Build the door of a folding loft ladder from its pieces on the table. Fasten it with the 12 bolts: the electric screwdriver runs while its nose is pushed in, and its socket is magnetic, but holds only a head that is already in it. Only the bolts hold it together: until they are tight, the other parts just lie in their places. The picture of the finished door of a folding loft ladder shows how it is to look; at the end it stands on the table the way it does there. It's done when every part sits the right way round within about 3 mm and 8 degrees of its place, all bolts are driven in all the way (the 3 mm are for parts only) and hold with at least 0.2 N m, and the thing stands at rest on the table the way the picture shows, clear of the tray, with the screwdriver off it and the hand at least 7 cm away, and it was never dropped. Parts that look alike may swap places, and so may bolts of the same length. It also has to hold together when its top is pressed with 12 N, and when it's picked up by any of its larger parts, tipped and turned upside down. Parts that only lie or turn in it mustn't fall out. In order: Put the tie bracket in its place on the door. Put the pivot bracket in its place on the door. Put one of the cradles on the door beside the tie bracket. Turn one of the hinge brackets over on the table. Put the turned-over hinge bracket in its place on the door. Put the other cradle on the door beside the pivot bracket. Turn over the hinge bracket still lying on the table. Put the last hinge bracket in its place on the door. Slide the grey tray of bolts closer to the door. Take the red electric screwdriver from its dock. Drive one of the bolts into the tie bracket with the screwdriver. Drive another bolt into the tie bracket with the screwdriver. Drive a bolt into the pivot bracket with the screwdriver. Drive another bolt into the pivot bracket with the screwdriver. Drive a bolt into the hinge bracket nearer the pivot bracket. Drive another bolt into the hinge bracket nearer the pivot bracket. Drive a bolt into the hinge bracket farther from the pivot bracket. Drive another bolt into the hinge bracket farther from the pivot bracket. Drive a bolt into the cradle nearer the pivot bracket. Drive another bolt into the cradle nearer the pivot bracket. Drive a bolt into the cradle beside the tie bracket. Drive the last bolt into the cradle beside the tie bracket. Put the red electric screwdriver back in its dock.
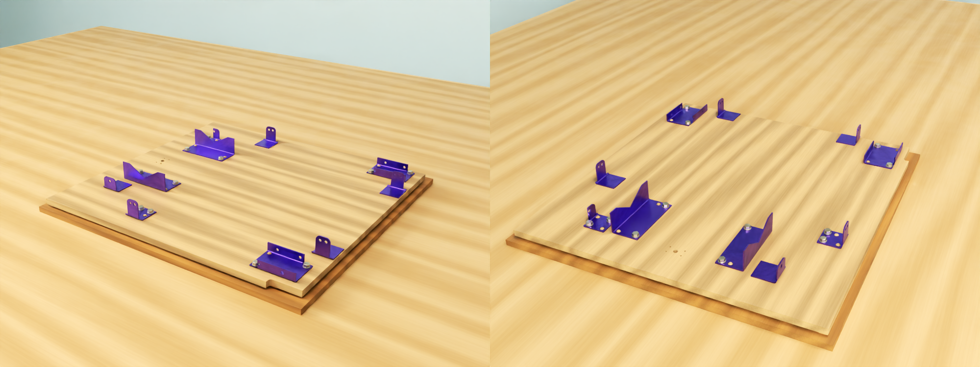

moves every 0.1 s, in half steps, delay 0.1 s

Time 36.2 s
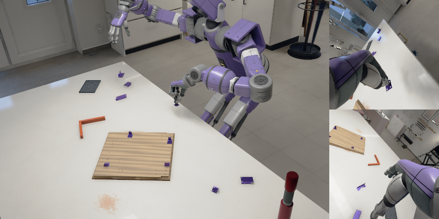C533 R430670687500600500446501416096t515488623i521606624m504606625r487607622e471662763 L500726609473595487562507422000t515459625i517447626m506456566r490458559e587681554

B518518500
B524525500
B530530500
B533533500
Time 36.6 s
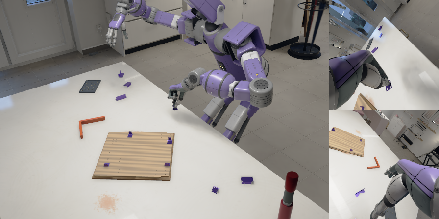C533 R428670676500600500446500416096t515488623i521606624m504606625r487607622e469662753 L498726598473595487562507422000t515459625i517447626m506456566r490458559e585681545

B535535500
B534534500
B533533500
B530530500
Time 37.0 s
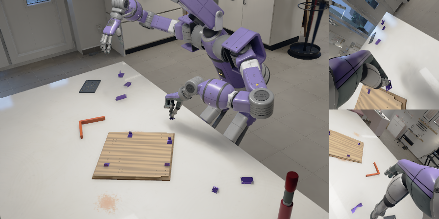C533 R423670656500600501446501416096t515488623i521606624m504606625r487607622e465662734 L493726578473595487562507422000t515459625i517447626m506456566r490458559e581681525

B525526500
B519520500
B513513500
hold
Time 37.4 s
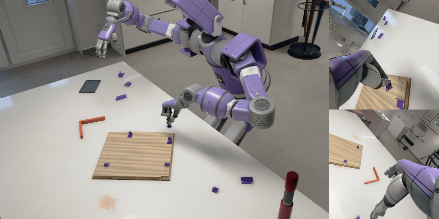C533 R420670642500600501446501416096t515488623i521606624m504606625r487607622e462662718 L490726564473595487562507422000t515459625i517447626m506456566r490458559e578681510

hold
hold
hold
hold
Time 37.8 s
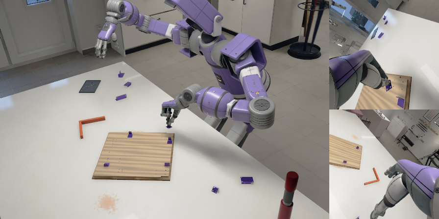C533 R420670642500600500446500416096t515488623i521606624m504606625r487607622e461662717 L490726564473595487562507422000t515459625i517447626m506456566r490458559e577681508

hold
hold
hold
hold
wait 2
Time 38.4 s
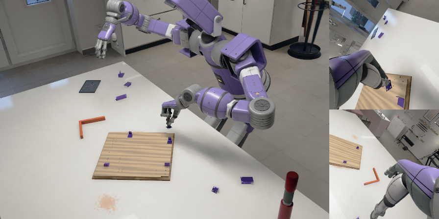C533 R420670641500600500446501416096t515488623i521606624m504606625r487607622e461662717 L490726563473595487562507422000t515459625i517447626m506456566r490458559e577681508

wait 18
Lt502494498
hold
hold
Lt501494498
hold
hold
hold
hold
hold
hold
hold
hold
hold
hold
hold
hold
hold
hold
hold
Lt500494498
hold
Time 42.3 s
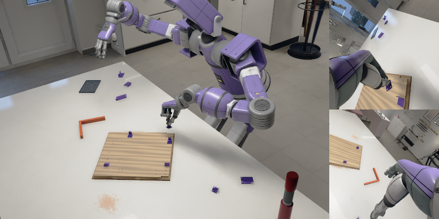C533 R420670641500600500446501416096t515488623i521606624m504606625r487607622e461662716 L490726563473595487562507422000t515459625i517448626m506456566r490458559e577681508

L496500499500502500500
L484498500500504500500t501493498
L467496499500510500500
L447494500500516498500
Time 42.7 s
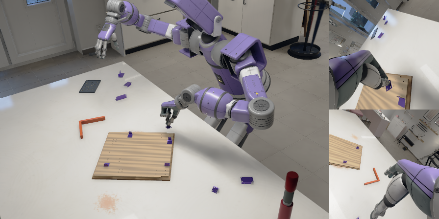C533 R420670641500600500446501416096t515488623i521606624m504606625r487607622e461662716 L489726563472595487561507421000t515459625i517448626m506456566r490458559e576682508

L428496498500522498500t501494498
L411498498501528498500
L403502496502530500500
L399504497500530500500
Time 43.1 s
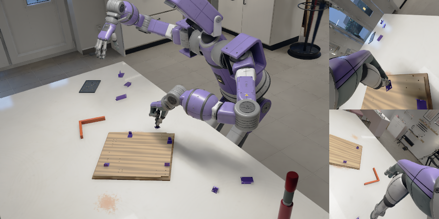C533 R420670641500600501446501416096t515488623i521606624m504606625r487607622e461662716 L475725563472596492548507412000t515459625i517448626m506456566r490458559e561683509

L401510496500530500500
L405516495498530500500
L402522494499530502500
L402524494499528502500e399502562
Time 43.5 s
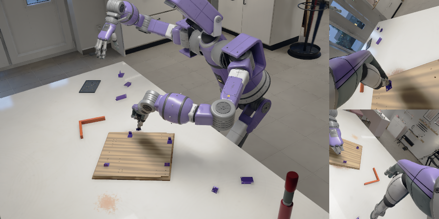C533 R420670641500600501446501416096t515488623i521606624m504606625r487607622e461662716 L454727562472596499527507404000t515459624i517448626m506456566r490458559e540686516

L408526493499528502500
L416526493499524502500
L435522495499518502500
L454516496499512502500
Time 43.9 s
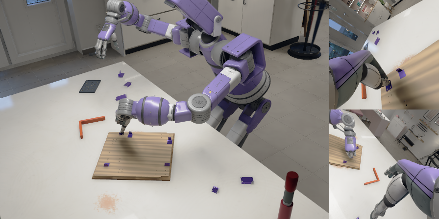C533 R420670641500600501446501416096t515488623i521606624m504606625r487607622e461662716 L435732561471596505507508401000t515459624i517448626m506456566r490458559e519687531

L475510498498506500500
L491504498498502500500
hold
hold
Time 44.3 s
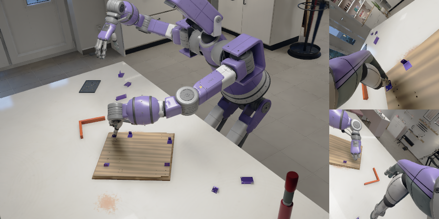C533 R420670641500600501446501416096t515488623i521606624m504606625r487607622e461662716 L428735561471596507501508400000t515459624i517448626m506456566r490458559e510685541

L500500500498500500500
hold
hold
L500500498
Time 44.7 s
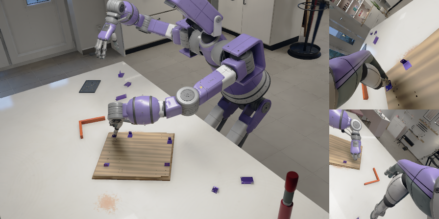C533 R420670641500600500446501416096t515488623i521606624m504606625r487607622e461662717 L428735561471595506500507400000t515459624i517448626m506456566r490458559e511685540

hold
hold
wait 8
Li501507497
hold
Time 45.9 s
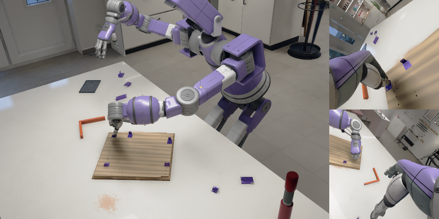C533 R420670641500600500446501416096t515488623i521606624m504606625r487607622e461662717 L428735561471595506501507400000t515459624i517448626m506456566r490458559e511685540

hold
Li501506498
hold
hold
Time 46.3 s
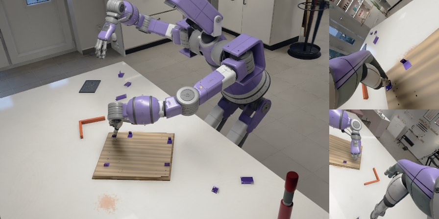C533 R420670641500600500446501416096t515488623i521606624m504606625r487607622e461662717 L428735561471595506501507400000t515459624i517448625m506456566r490458559e511685540

hold
L500502500502500500500
L500508500504500499500
L498514499504500499500
L498520499506500501500
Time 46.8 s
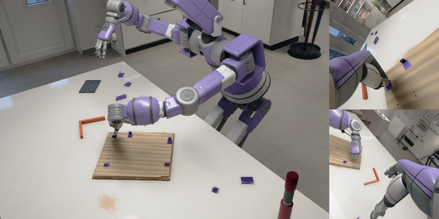C533 R420670641500600500446501416096t515488623i521606624m504606625r487607622e461662717 L428736561471595508501509400000t515459624i516448626m506456566r490458559e510685541

L500522498506500501500
L500520498504500499500
L500516498502500500500
L498510500
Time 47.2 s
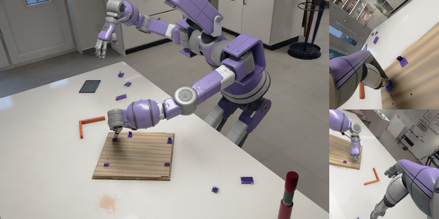C533 R420670641500600501446501416096t515488623i521606624m504606625r487607622e461662716 L428740561471595511500512401000t515459624i517448626m506456566r490458559e509686544

hold
hold
hold
hold
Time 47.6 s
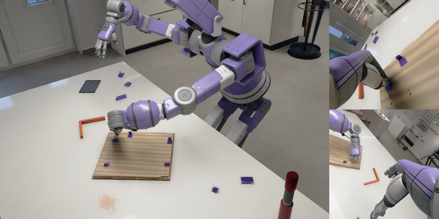C533 R420670641500600500446501416096t515488623i521606624m504606625r487607622e461662717 L428741561471595512501512401000t515459624i516448626m506456566r490458559e508687545

hold
hold
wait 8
L502502500
L504506499
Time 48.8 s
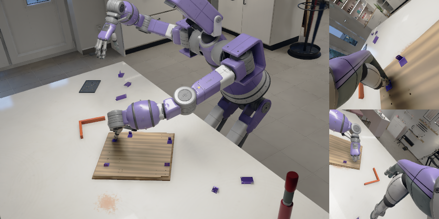C533 R420670641500600500446501416096t515488623i521606624m504606625r487607622e461662717 L428741561471595511501512401000t515459624i516448626m506456566r490458559e508687545

L504506499i501507498
L502504500500502500500
hold
hold
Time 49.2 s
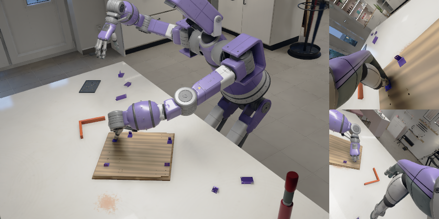C533 R420670641500600500446501416096t515488623i521606624m504606625r487607622e461662717 L428741561471595512500512401000t514459624i516448626m506456566r490458559e509687544

hold
L500502500
hold
L500502498
hold
L501502498
L503502497
